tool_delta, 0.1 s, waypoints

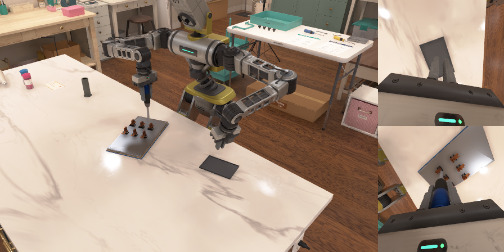R -203 725 1373, 2 100 -2, -71 0 -71, 31. L 127 810 1096, -16 94 31, 89 0 47, 11. Base. Camera 1683, 0 54 84, 100 0 0

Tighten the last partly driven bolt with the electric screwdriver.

R491503524501500502469 L500499501 B500500500
